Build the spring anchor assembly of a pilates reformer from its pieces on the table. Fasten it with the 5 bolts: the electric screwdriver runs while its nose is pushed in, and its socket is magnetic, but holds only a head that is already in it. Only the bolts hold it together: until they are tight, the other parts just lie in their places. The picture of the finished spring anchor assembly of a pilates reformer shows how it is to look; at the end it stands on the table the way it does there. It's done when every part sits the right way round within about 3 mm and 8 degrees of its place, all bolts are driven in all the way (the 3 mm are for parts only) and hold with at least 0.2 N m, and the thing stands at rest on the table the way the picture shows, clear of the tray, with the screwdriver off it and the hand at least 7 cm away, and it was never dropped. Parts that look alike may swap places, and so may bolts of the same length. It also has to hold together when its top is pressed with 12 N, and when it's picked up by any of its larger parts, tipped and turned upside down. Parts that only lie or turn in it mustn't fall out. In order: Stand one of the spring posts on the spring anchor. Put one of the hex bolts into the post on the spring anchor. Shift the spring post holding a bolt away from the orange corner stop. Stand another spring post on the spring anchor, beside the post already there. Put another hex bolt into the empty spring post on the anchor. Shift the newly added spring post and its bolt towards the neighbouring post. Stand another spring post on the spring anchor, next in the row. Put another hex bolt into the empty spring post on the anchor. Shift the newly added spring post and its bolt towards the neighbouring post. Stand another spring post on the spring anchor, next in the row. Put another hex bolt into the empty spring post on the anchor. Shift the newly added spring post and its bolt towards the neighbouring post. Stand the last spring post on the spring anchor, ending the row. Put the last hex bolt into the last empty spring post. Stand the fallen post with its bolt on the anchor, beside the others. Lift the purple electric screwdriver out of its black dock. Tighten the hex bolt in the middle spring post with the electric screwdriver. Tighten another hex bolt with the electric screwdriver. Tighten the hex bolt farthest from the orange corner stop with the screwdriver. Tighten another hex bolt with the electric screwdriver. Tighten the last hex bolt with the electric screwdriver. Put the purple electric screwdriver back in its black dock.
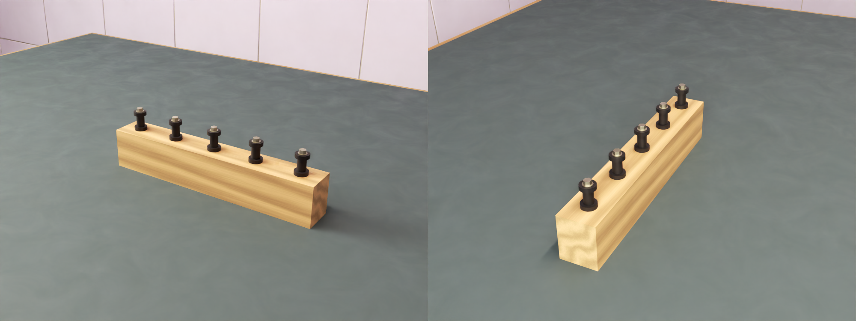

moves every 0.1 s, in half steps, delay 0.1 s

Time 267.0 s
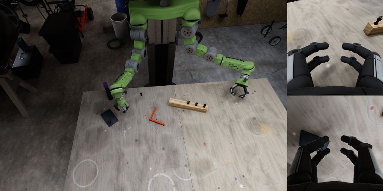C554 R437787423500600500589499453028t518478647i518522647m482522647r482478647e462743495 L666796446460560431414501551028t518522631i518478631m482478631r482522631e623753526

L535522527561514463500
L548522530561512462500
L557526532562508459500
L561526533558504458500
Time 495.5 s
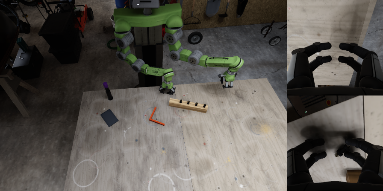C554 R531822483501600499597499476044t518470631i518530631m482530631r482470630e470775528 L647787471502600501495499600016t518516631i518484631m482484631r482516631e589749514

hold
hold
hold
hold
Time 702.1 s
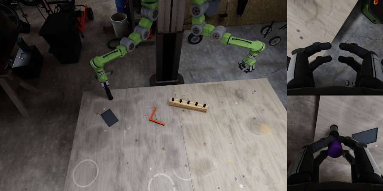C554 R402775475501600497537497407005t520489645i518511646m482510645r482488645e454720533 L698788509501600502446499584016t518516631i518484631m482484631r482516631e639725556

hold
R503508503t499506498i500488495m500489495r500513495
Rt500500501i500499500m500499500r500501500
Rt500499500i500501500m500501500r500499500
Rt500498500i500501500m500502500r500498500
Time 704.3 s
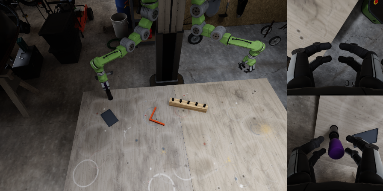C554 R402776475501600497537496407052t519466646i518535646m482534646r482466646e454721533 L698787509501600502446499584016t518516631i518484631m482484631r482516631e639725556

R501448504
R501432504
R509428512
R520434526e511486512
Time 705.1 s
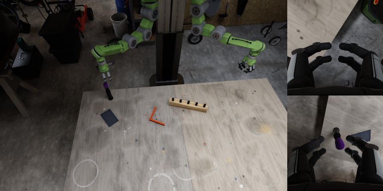C554 R409756483500600496537496407052t519466646i518535646m482534646r482466646e458716538 L698787509501600502446499584016t518516631i518484631m482484631r482516631e639725556

R522496526e519488520
Le500510498
hold
hold
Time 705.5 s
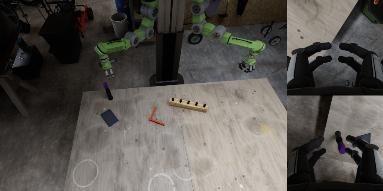C554 R413756487501600496537496407052t519466646i518535646m482534646r482466646e463715543 L698787509501600502446499584016t518516631i518484631m482484631r482516631e639724556

hold
R501498504
hold
hold
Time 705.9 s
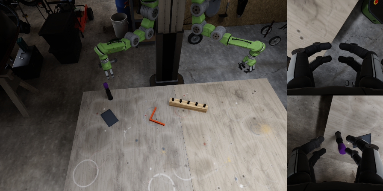C554 R413756487501600497537496407052t519466646i518535646m482534646r482466646e463715543 L698787509501600502446499584016t518516631i518484631m482484631r482516631e639725556

hold
hold
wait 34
Rt500498500i500501500m500501500r500498500
R516502496500498500500t500493500i500506500m500507500r500493500
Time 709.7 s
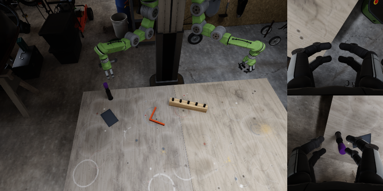C554 R413756487501600497537496407052t519466646i518535646m482534646r482466646e463715543 L698787509501600502446499584016t518516631i518484631m482484631r482516631e639725556

R535506490500494500500t500487500i500512500m500513500r500487500e520500499
R563514480500488500500t500484500i500516500m500517500r500483500
R584520471500486500500t500483500i500518500m500518500r500482500
R599524467500484500500t500483500i500518500m500518500r500482500
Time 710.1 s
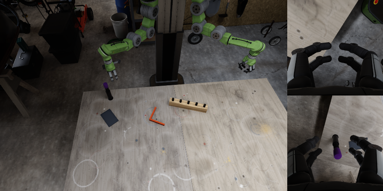C554 R422758483501600497542497409080t519451646i518548646m482548647r482452647e467716543 L698787509501600502446499584016t518516631i518484631m482484631r482516631e639724556

R599520465500484500500m500512500
R599522465500482500500
R600522463500482498500
R600524461502482498500
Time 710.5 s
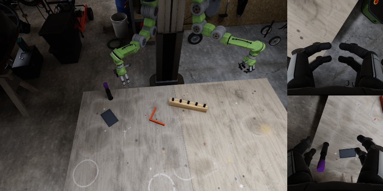C554 R442763476501600497553497415109t519437647i518562646m482562647r482437647e477720543 L698788509501600502446499584016t518516631i518484631m482484631r482516631e639724556

R599524459502482500500
R600524463500482500500
R602524469500484498500
R601524475500484498500
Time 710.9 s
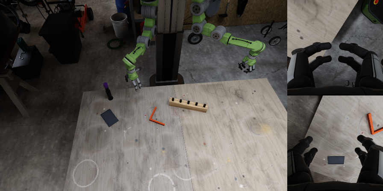C554 R463768467501600498563498422109t519437646i518563646m482563647r482437647e486722540 L698788509501600502446499584016t518516631i518484631m482484631r482516631e639724556

R598522480500482498500e537520492
R599524486500482500500
R602524489500482500500
R605522493500482498500
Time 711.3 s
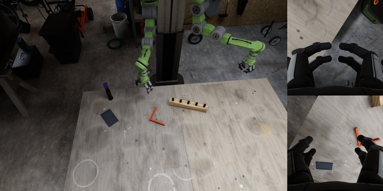C554 R484773463501600499572499431109t519437646i518563646m482563647r482437647e494726539 L698788509501600502446499584016t518516631i518484631m482484631r482516631e639725556

R605524494500482498500
R604526499500482498500
R601526504500484500500
R599526510500484500500
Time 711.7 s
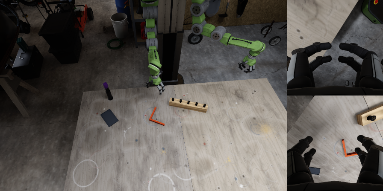C554 R506778461501600499580499440109t519437646i518563646m482563647r482437647e502727538 L698788509501600502446499584016t518516631i518484631m482484631r482516631e639725556

R599526519500482498500
R601526522500482498500
R604522524500482498500
R605520527500482500500
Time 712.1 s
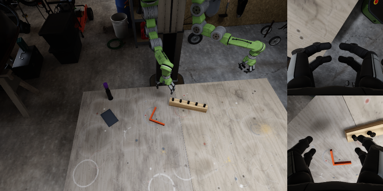C554 R528784464501600499587499451109t519437646i518563646m482563647r482437647e510730540 L698788509501600502446499584016t518516631i518484631m482484631r482516631e639725556

R602522534500482500500
R600522541500482498500e537518516
R595524548500484498500
R586524552500484498500
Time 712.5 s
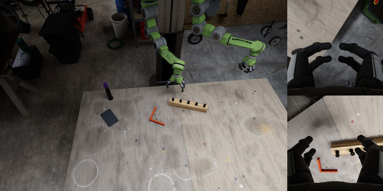C554 R549788471501600499593499462109t519437646i518563646m482563647r482437647e518732543 L698788509501600502446499584016t518516631i518484631m482484631r482516631e639725556

R577518548500484500500
R560516540500488500500
R544512529500492498500
R522506517502496498500
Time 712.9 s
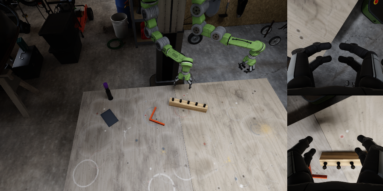C554 R564792480500600499596500471109t519437646i518563646m482563647r482437647e524734547 L698788509501600502446499584016t518516631i518484631m482484631r482516631e639726556

R508502508
hold
hold
hold
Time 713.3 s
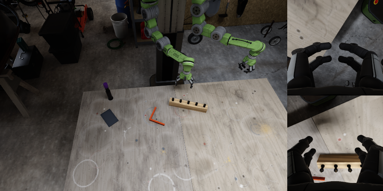C554 R566793481501600500596499472109t519437646i518563646m482563647r482437647e525734547 L698788509501600502446499584016t518516631i518484631m482484631r482516631e639726556

hold
hold
hold
hold
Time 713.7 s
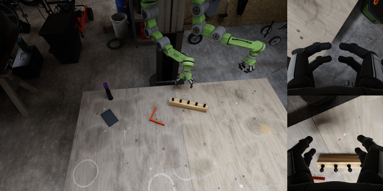C554 R566793481501600500596499472109t519437646i518563646m482563647r482437647e525734547 L698788509501600502446499584016t518516631i518484631m482484631r482516631e639726556

hold
hold
hold
hold
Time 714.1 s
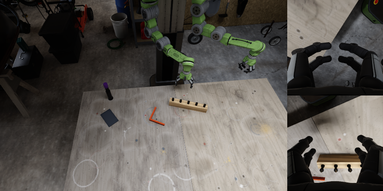C554 R566793481501600500596499472109t519437646i518563646m482563647r482437647e525734547 L698788509501600502446499584016t518516631i518484631m482484631r482516631e639726556

done
